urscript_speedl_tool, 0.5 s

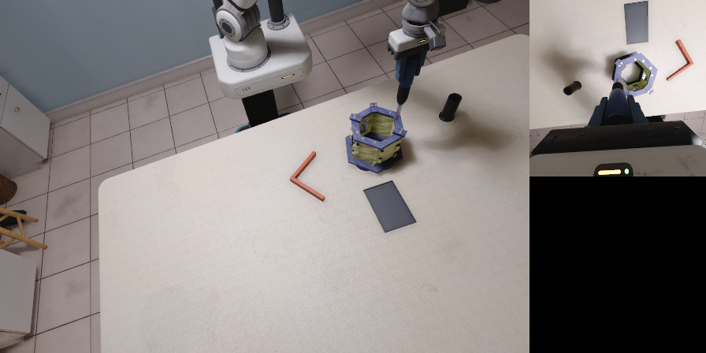R 259 627 648, 1 100 -3, -97 0 -24, 34. Base. Camera 937, -15 85 51, 98 17 0

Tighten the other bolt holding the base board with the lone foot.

speedl(in_tool([0.000, 0.000, 0.000, 0.00, 0.00, 0.00]), a=5)
rq_move(209)
set_base([0.000, 0.000, 0.000])
